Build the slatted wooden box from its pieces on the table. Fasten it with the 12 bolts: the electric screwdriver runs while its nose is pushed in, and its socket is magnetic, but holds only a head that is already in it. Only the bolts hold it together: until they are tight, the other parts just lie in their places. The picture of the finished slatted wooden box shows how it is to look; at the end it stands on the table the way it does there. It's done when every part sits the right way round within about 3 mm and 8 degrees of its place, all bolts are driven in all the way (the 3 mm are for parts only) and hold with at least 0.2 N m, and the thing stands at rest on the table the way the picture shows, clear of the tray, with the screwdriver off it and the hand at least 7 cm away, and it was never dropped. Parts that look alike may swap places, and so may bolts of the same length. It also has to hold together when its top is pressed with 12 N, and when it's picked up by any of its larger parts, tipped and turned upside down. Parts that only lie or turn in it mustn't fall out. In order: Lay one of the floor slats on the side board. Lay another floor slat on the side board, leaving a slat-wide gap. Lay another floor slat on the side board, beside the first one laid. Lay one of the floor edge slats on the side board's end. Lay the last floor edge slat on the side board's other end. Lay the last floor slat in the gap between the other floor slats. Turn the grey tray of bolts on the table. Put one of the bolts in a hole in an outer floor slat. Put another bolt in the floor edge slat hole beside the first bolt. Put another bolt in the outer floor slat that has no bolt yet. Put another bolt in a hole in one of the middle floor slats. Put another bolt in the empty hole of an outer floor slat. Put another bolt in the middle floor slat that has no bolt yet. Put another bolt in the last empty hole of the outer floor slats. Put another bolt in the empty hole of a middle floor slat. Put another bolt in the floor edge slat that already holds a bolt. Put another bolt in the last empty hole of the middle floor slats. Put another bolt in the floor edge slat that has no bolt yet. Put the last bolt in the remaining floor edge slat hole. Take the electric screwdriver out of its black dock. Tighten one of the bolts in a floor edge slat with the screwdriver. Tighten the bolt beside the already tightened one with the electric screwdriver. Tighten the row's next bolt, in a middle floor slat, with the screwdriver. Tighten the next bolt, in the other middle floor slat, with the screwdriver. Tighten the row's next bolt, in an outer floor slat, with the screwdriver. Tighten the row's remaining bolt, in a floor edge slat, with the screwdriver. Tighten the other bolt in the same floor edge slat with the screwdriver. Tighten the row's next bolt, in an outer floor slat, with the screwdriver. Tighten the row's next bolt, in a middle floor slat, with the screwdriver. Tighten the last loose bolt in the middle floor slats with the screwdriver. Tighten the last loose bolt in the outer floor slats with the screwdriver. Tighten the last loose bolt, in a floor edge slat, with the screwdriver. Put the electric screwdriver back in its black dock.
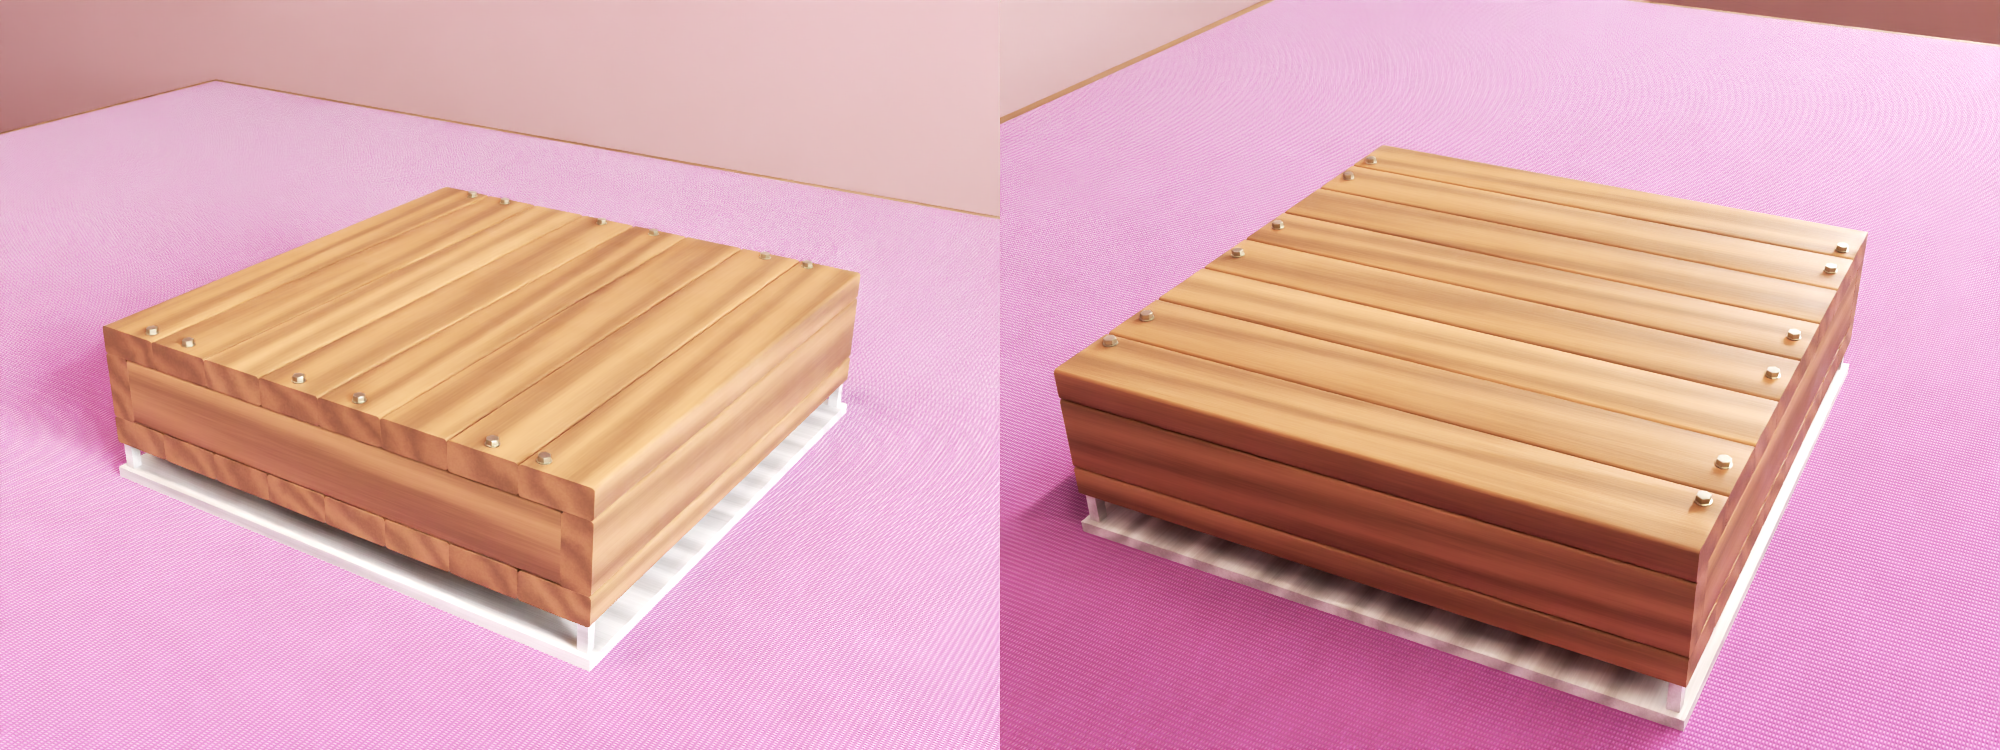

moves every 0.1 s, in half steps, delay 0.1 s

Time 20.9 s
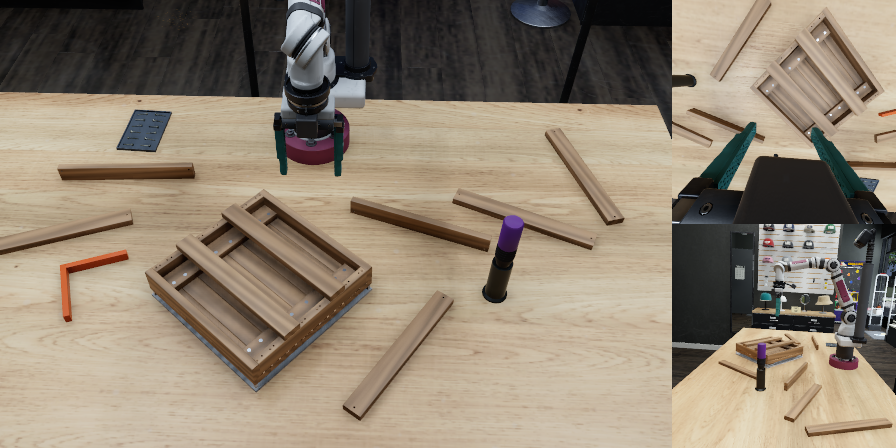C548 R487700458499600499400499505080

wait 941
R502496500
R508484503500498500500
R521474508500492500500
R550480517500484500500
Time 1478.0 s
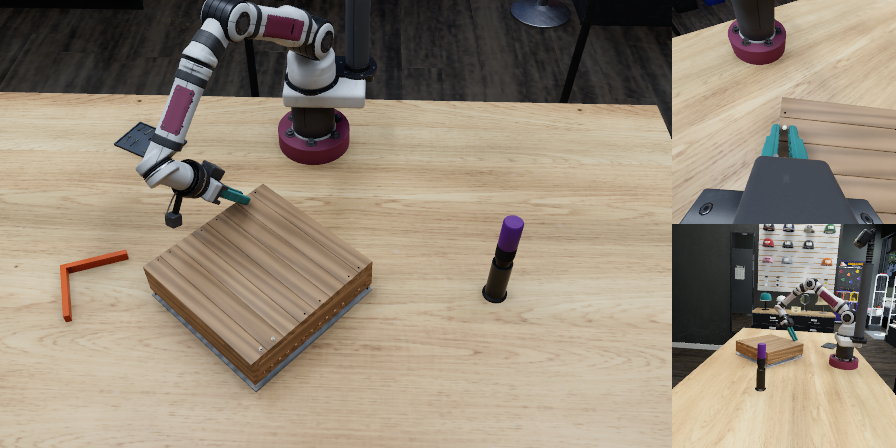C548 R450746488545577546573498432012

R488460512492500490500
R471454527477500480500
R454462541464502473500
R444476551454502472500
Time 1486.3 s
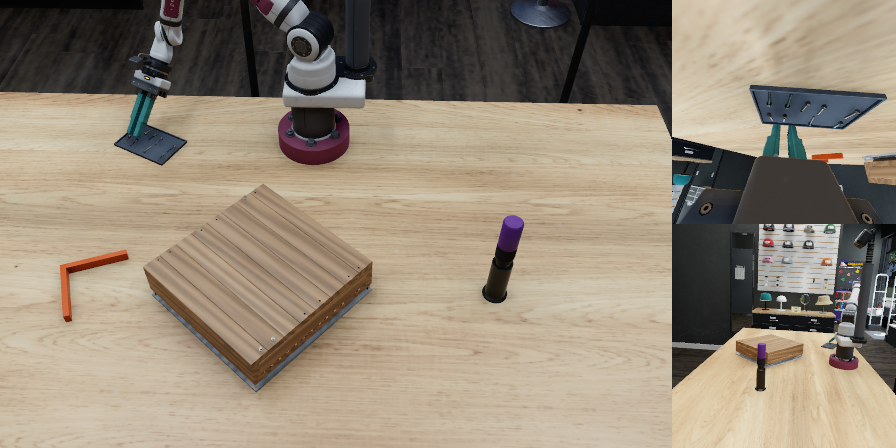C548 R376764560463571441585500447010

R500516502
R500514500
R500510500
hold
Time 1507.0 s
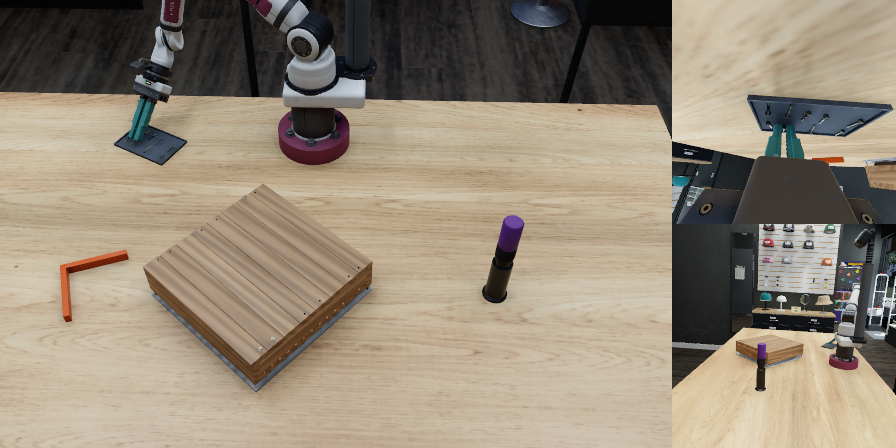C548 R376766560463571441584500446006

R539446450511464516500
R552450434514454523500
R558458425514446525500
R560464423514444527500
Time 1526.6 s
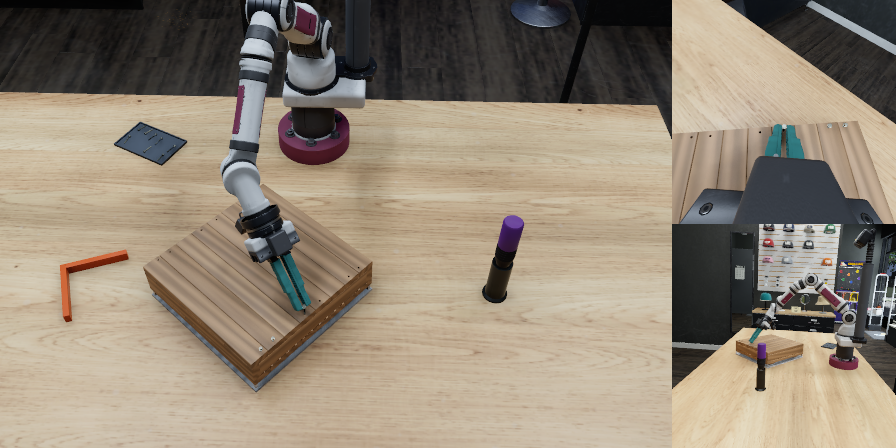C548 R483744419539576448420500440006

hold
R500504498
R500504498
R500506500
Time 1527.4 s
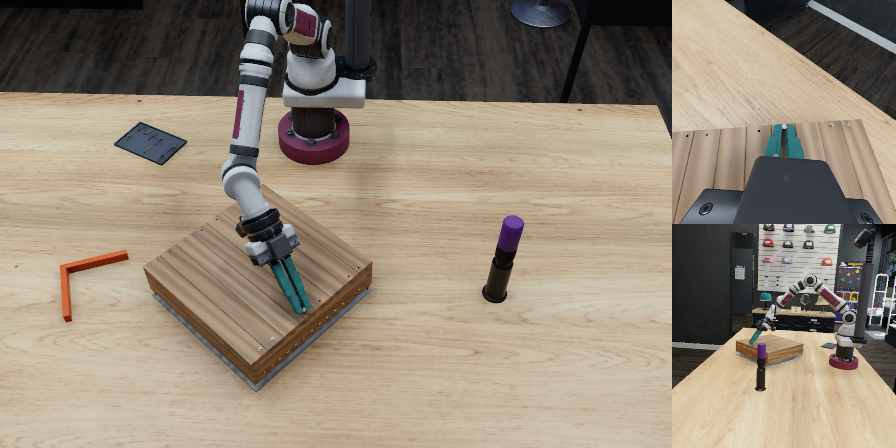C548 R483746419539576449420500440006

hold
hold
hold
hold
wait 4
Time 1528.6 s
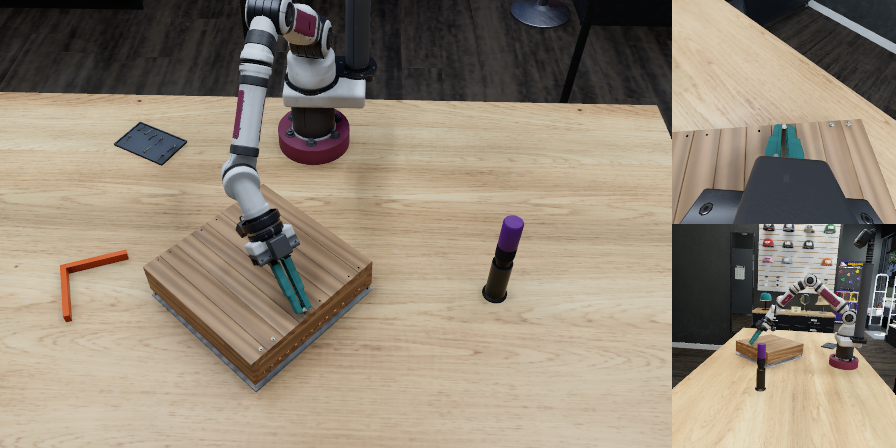C548 R483746419539576449420500440006

hold
hold
hold
hold
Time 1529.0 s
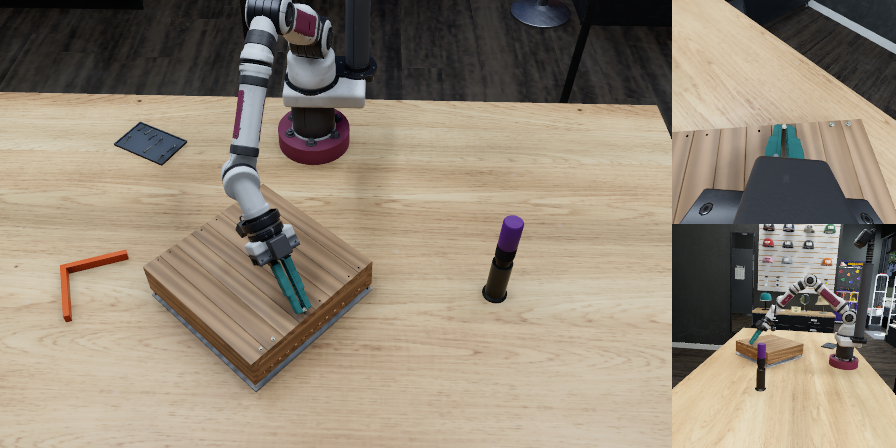C548 R483746419539576449420500440006

hold
hold
hold
hold
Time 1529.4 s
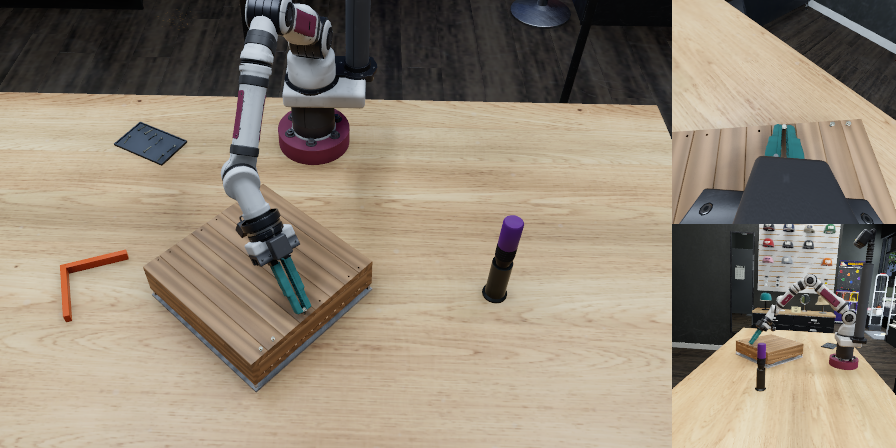C548 R483746419539576449420500440006

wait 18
R500500500500500500514
R500500500500500500506
hold
hold
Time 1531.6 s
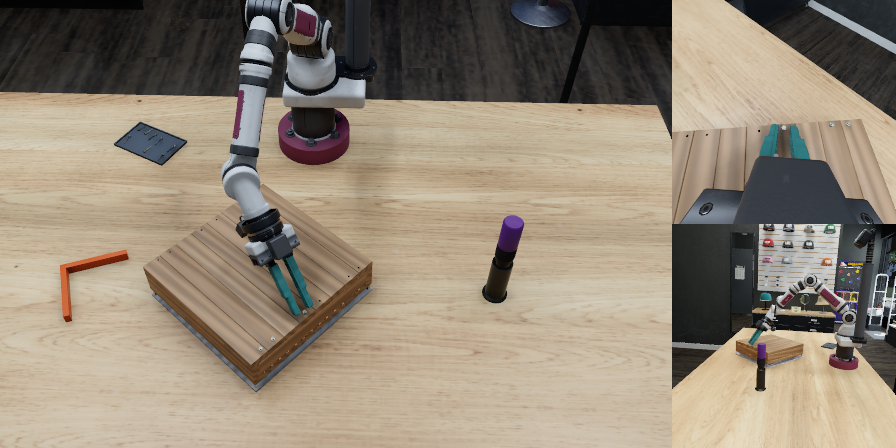C548 R483746419539576449420500440018

hold
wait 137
R500490500
R500474500
R489460516505512495500
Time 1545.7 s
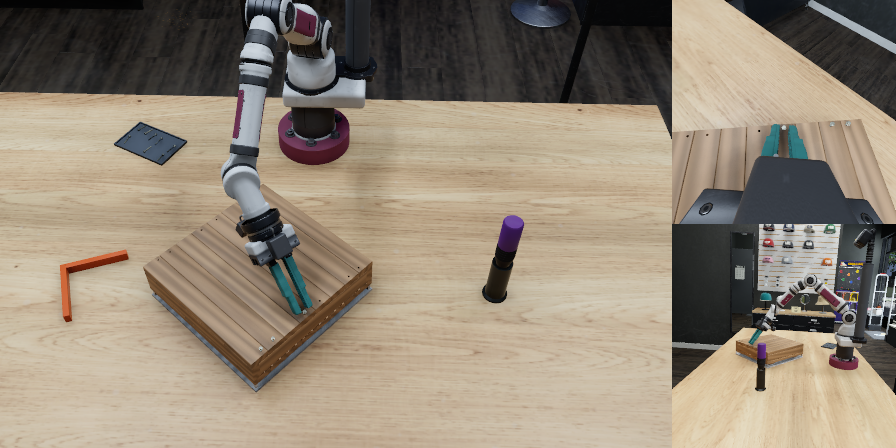C548 R483745419539576449420500440012

R475454540511528486500
R463462559516540480500
R456474567518548477500
R451484573519552475500
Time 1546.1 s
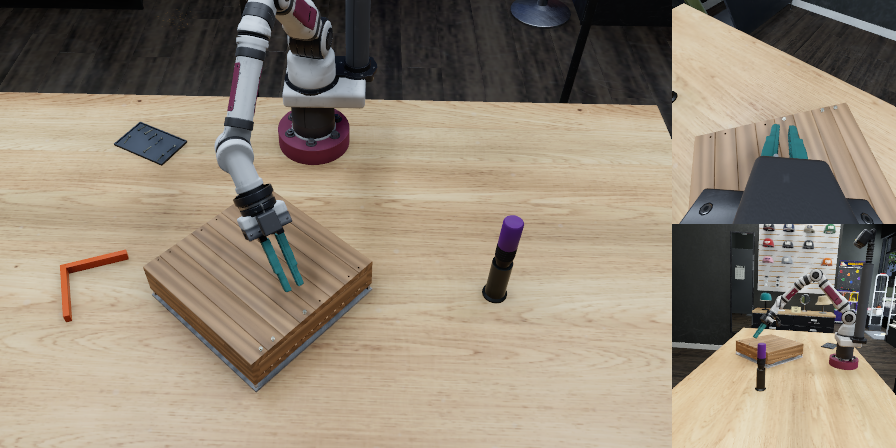C548 R478736427536576446411511456012

R450490575519554473500
R450496575519554473500
R450498575517554473500
R452502575517554473500
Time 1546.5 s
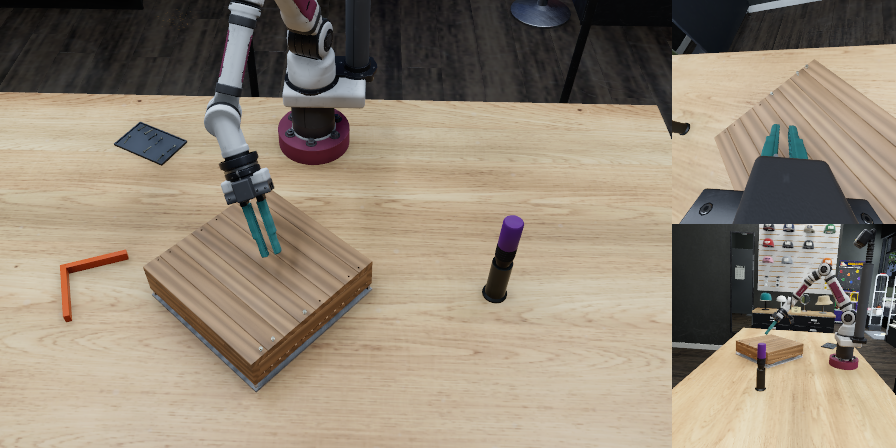C548 R468733443529577443406532496012

R452504577515554472500
R450506576513554470500
R450506576513554470503
R450508575513554472500
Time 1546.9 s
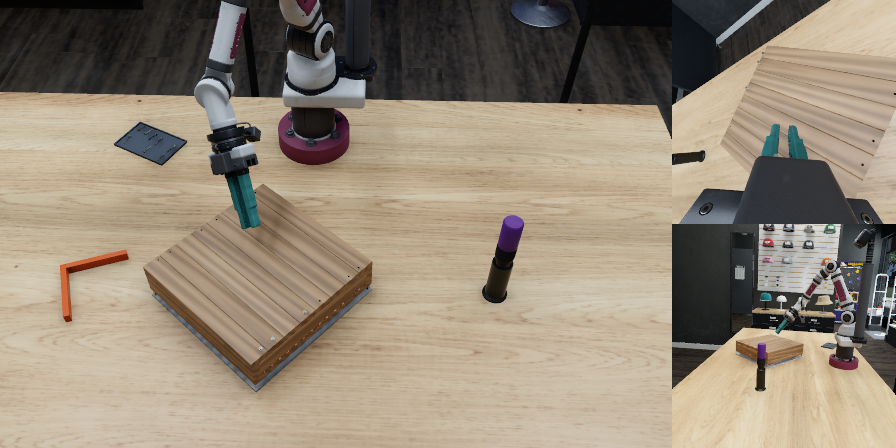C548 R457733459522577440421550536012

R452508575511554471500
R452510575509554471496
R450512575508554469495
R450512575508554469500
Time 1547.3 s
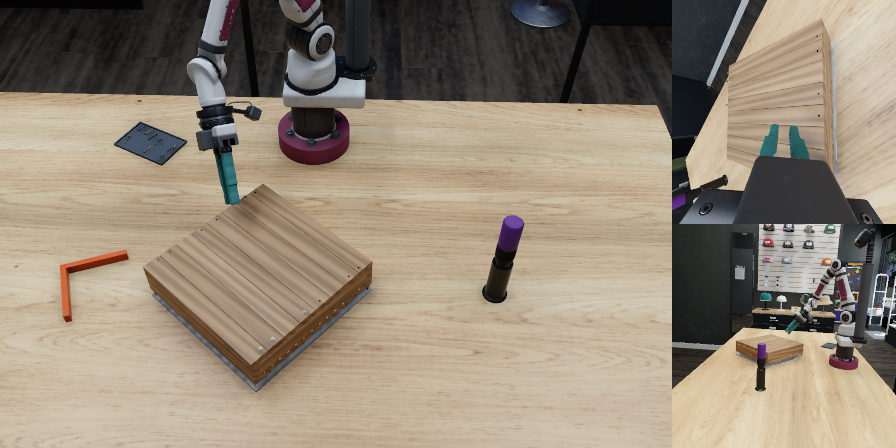C548 R447734475514577438454561565012

R452510575507554471500
R452512575505556470500
R453512573503556470500
R450514575503554470500
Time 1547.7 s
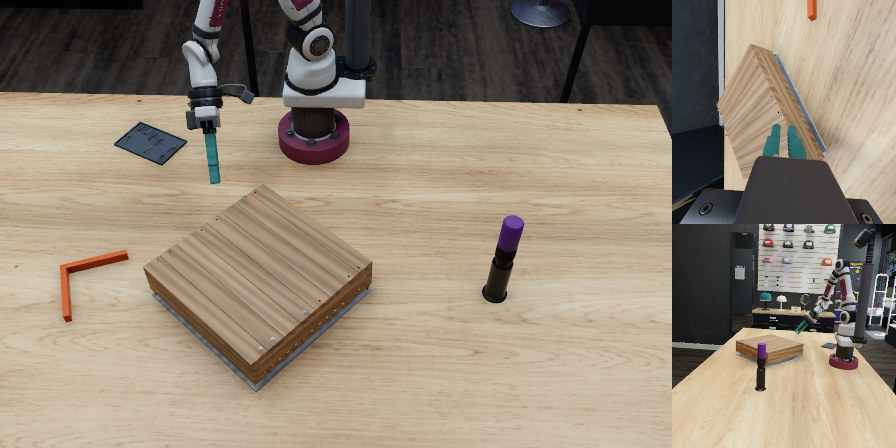C548 R436736491507576436498565576010

R450516575502554468500
R453516573499556469500
R453518573499556469500
R450518575499554469500
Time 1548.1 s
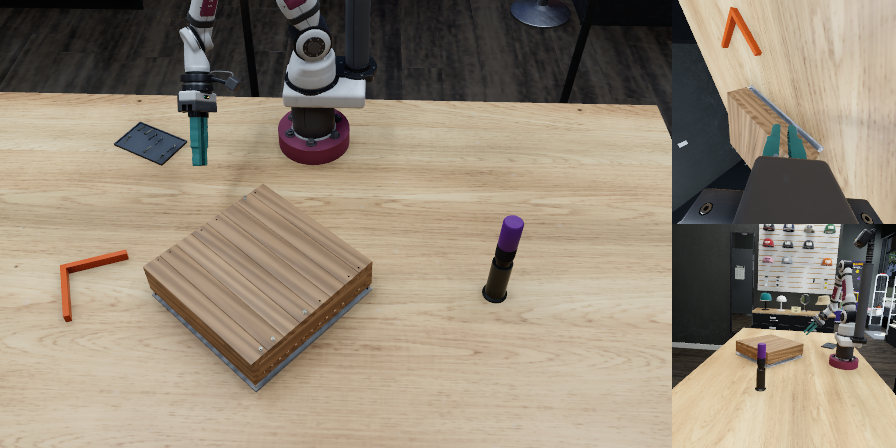C548 R426739507498575434543560567010

R450518575497554469500
R450520575495556471500
R450520575495556471500
R450522575493556470500
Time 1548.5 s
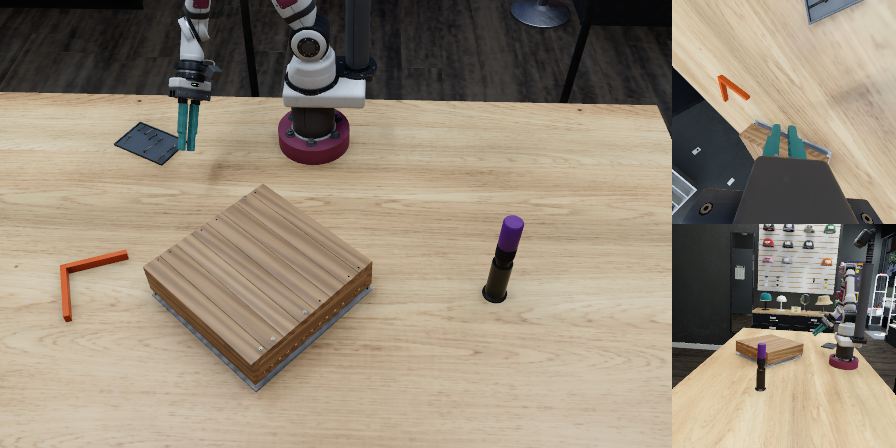C548 R416743522489574434578548541010

R450524576491556472500
R450526576491554472500
R450530576491554472500
R448534574489556472500
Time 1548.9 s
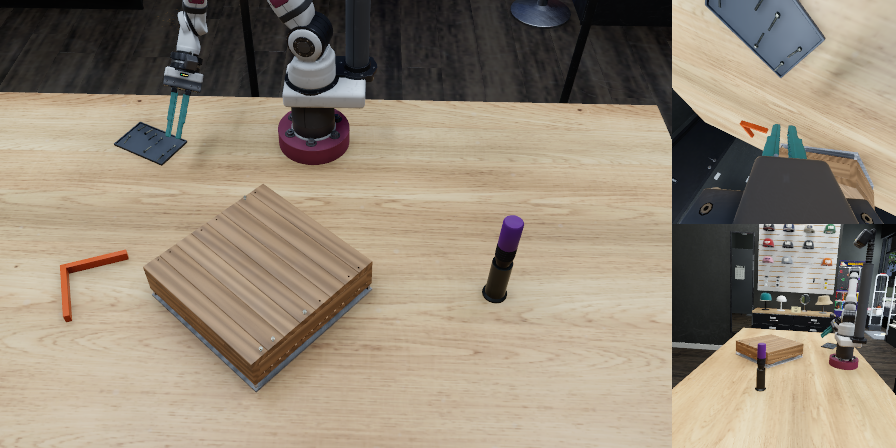C548 R405748539479573435595530502010

R448536574486556473500
R453542571488552476500
R458548566487548479500
R470544545490534486500
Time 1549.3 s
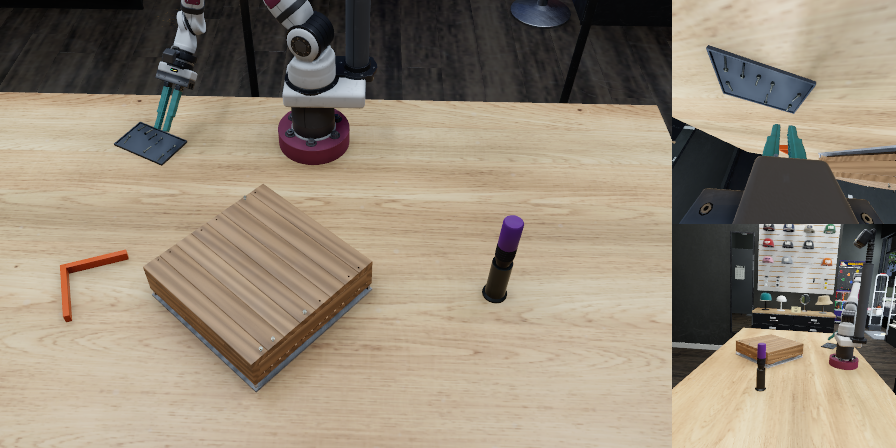C548 R395755554468571438593508463010

R483536525497518491500
R492522511501510496500
hold
R500502502
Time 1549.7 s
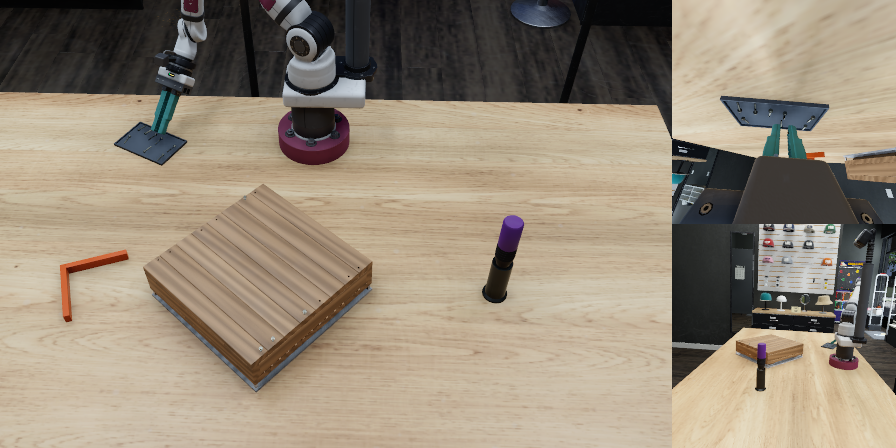C548 R390763561464571440585499448010

hold
hold
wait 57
R500504500
R500514500
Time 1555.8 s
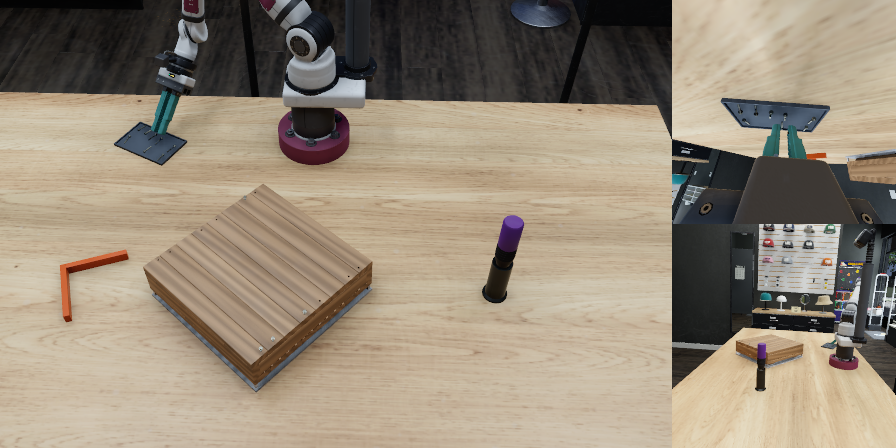C548 R390763561463571440585500447010

R500518500
R500516500
R500512500
R500510500
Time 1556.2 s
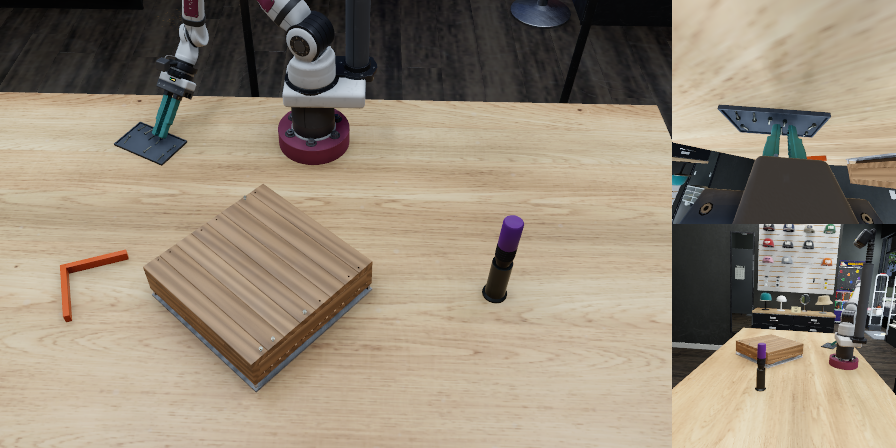C548 R390766561463571440585500447010

R500508500
hold
hold
R500500500500500500490
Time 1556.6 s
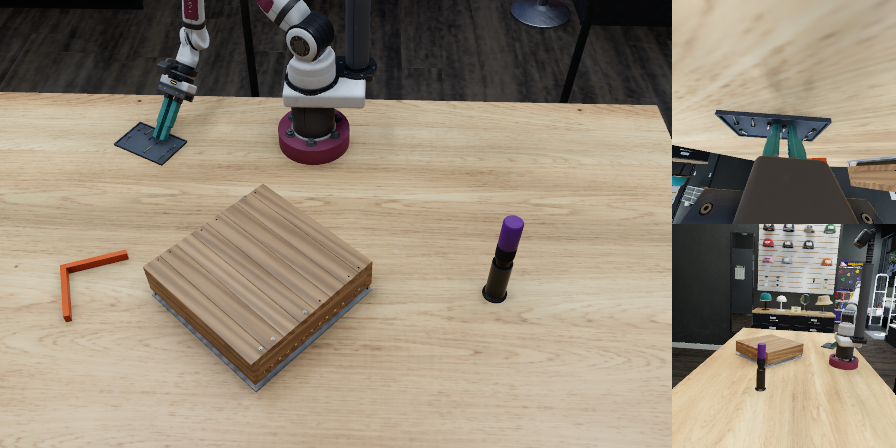C548 R390768561463571440585500447010

hold
hold
hold
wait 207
R500492500
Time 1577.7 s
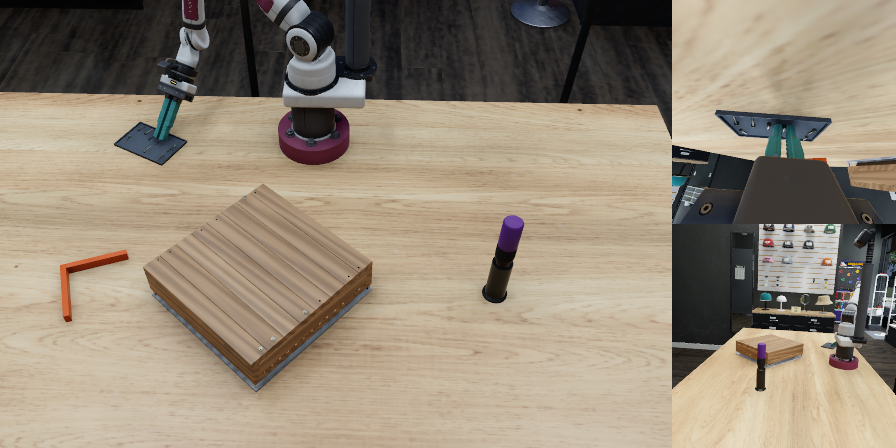C548 R390768561463571440585500447006

R502478498
R508462487503490505500
R522450465508474514500
R532448447513460519500
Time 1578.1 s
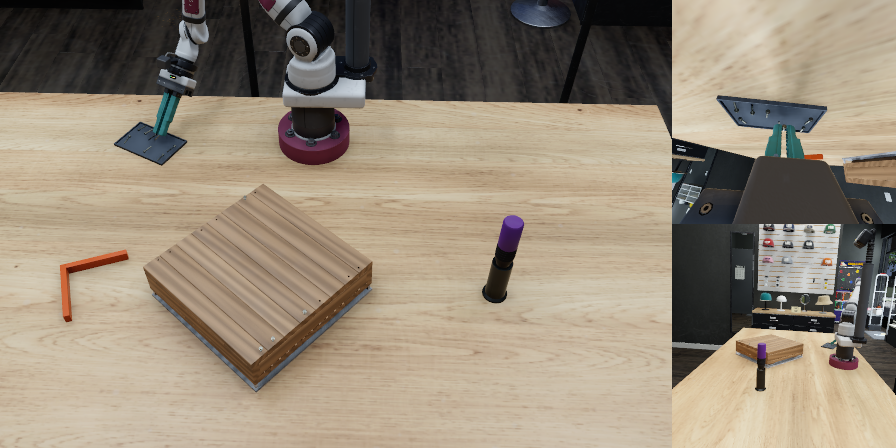C548 R392762559464572440588503452006

R540454436514450523500
R545462431512444524500
R547468429512444526500
R547472431511444528500
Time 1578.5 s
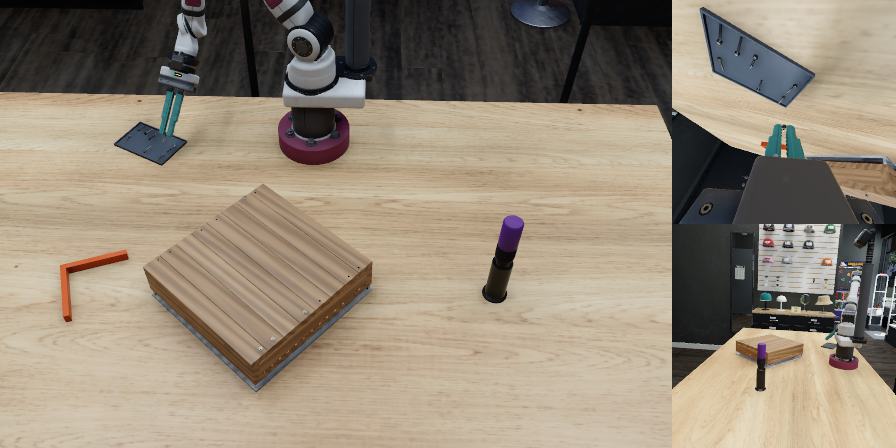C548 R400753545474573437596523487006

R546476433509444528500
R548478435507444528500
R550478436507444528500
R548480437507444528500
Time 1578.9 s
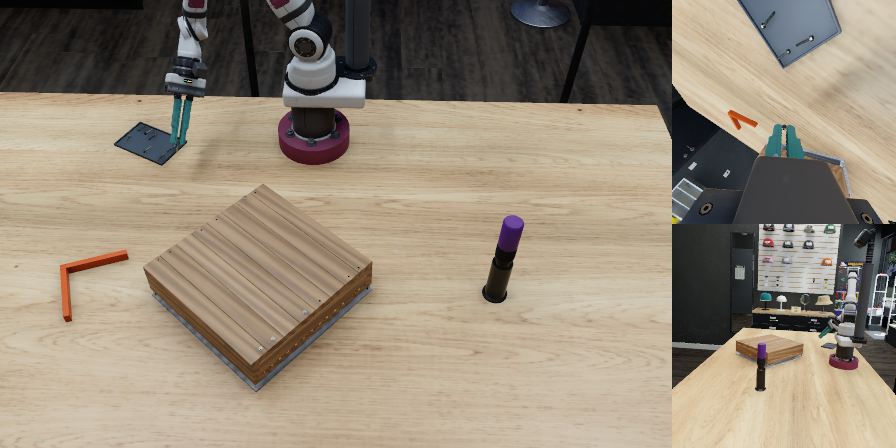C548 R410747531484574435586543528006

R548482437505444529500
R547482439503444529500
R547480439503444529500
R550482438503444529500
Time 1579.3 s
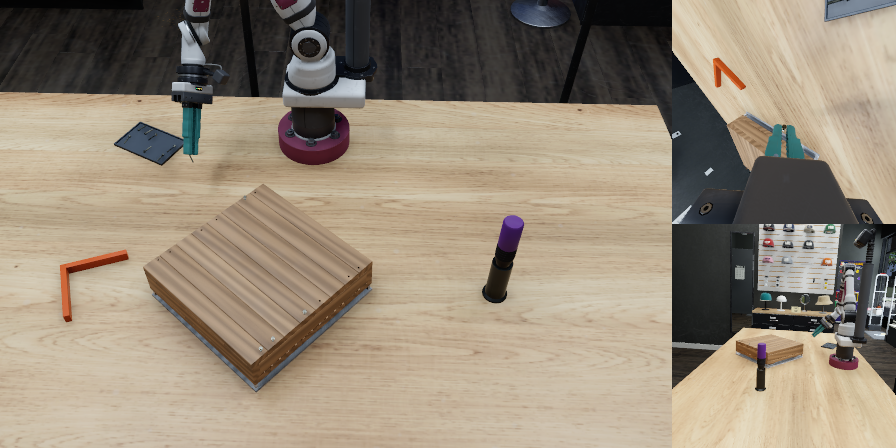C548 R421743518495576435556556561006

R549484440501444529500
R551486440499444528500
R551486440497444528500
R552486438495444530500
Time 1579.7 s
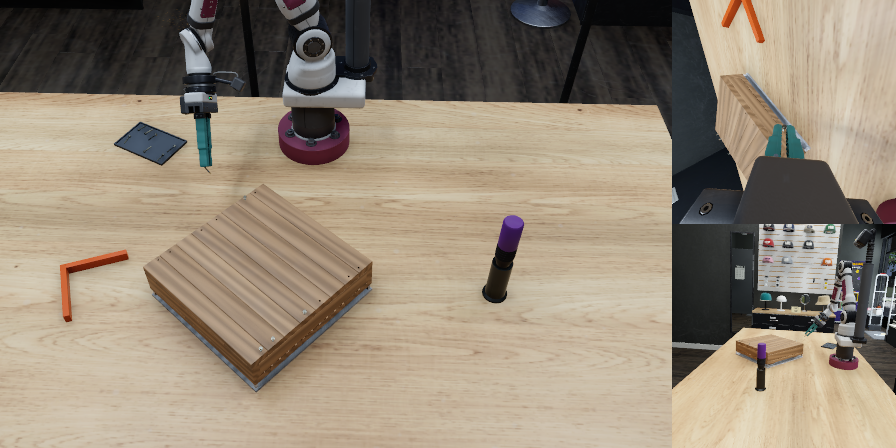C548 R431740504505577436515562577006

R552488438493444529500
R551488440493444527500
R553488440493444529500
R555488441491444529500
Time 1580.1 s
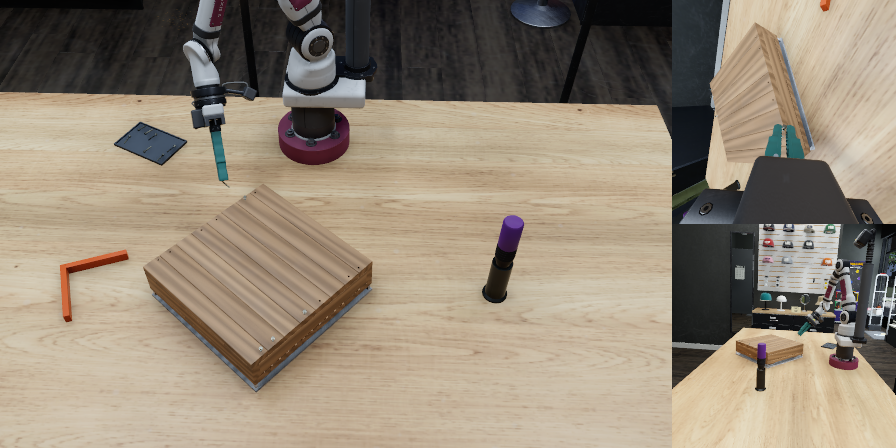C548 R442737491514577438469563571006

R555488441489444527500
R557488439489444527500
R559490439489444527500
R562492438487444526500
